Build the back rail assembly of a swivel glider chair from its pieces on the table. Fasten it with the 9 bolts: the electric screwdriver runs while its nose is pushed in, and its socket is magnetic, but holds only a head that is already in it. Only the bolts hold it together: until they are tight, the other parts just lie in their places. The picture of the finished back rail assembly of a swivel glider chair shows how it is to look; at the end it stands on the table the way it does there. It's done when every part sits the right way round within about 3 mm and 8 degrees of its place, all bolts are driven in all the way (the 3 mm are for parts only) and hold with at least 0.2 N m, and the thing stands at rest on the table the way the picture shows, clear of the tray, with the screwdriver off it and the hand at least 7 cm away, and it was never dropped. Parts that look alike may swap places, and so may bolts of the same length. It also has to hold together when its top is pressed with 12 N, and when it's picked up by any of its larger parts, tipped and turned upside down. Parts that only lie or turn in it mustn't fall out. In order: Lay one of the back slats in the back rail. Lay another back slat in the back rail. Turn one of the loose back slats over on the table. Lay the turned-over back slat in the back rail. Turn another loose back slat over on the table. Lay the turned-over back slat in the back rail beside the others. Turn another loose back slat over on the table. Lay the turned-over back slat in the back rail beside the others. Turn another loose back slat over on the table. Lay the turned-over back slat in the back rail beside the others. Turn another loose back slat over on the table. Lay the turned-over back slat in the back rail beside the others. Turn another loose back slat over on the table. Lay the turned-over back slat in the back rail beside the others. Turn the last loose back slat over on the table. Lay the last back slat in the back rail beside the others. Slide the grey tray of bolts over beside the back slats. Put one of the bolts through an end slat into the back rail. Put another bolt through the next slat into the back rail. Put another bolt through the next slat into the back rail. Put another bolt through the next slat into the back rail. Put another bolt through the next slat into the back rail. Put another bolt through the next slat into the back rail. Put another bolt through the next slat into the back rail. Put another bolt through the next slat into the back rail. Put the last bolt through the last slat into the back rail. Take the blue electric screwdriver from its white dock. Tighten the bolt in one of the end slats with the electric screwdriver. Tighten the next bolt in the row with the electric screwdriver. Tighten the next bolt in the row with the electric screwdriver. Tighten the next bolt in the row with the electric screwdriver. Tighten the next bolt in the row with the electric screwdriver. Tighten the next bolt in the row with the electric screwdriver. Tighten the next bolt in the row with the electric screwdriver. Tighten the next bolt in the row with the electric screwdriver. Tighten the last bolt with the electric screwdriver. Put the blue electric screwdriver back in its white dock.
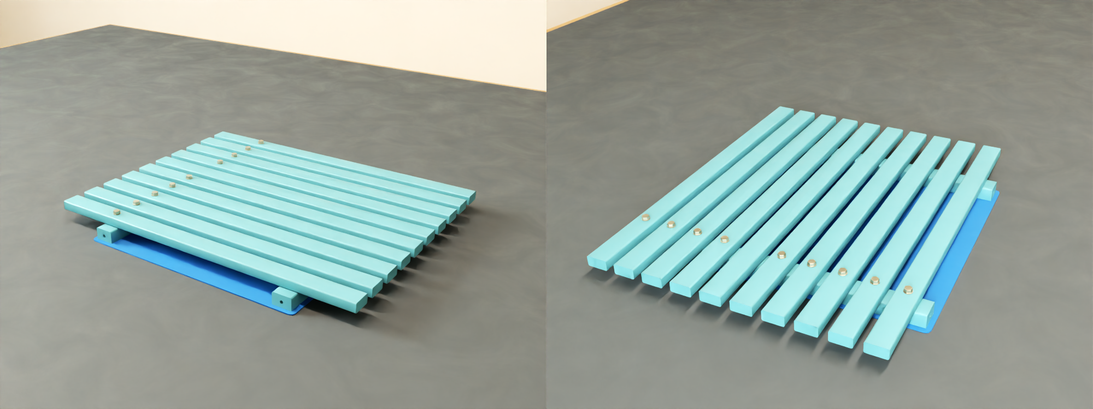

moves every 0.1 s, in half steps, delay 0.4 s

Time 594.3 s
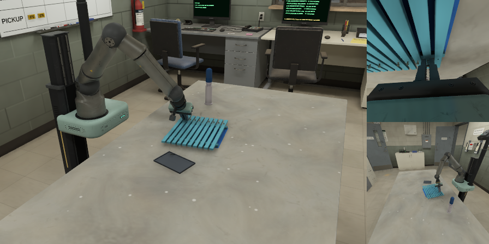C525 R502676632520580557406501533006e432561587

hold
hold
hold
hold
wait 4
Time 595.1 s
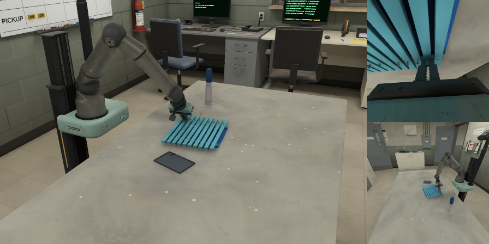C525 R502676632520580557406501533006e432561587

hold
hold
hold
hold
hold
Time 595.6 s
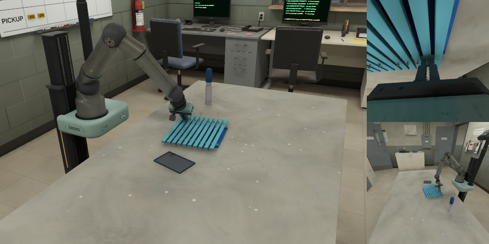C525 R502676632520580557406501533006e432561587

hold
hold
hold
hold
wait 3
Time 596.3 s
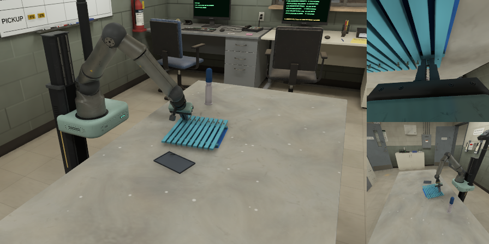C525 R502676632520580557406501533006e432561587

hold
hold
hold
R500500500502500499514
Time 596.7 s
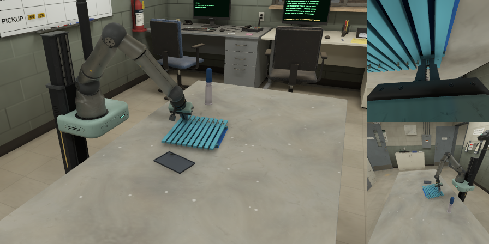C525 R502676632520580557406501533006e432561587

R500500500502500499503
R500500500500500500500
R500488500498502501500
R499468498498504501500
R499466491497512502500
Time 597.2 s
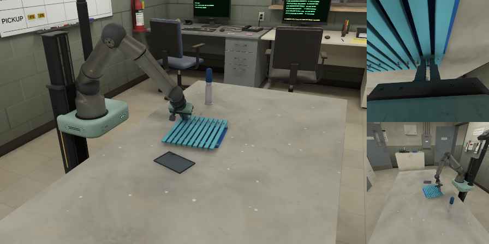C525 R502676632521579557406501533020e431561587

R498480482492524503503
R497492478489532505500
R499496477490534507500
R498500475490534507500
